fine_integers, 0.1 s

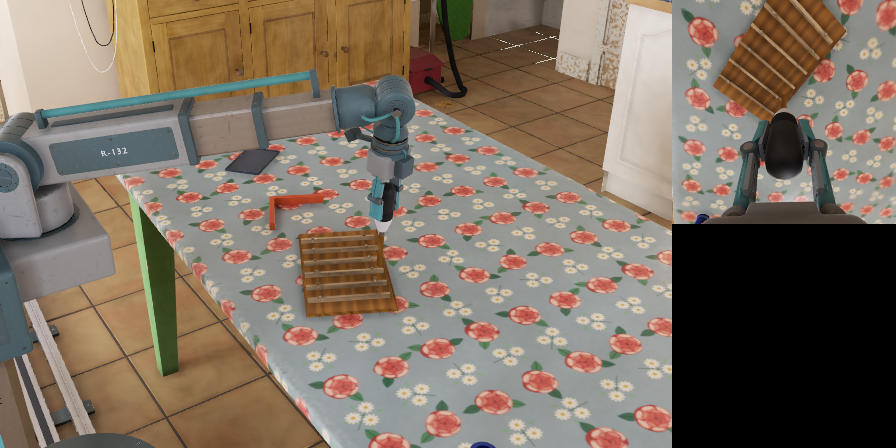R 631 -293 192, 3 15 -99, 96 27 7, 36. Base. Camera -124 -1386 914, 44 75 -50, 86 -52 -2
63089,-29330,19229,-18521,-24462,-2066,3582,0,0,0

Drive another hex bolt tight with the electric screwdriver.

63062,-28930,19028,-18887,-24952,-495,2030,0,-4,0
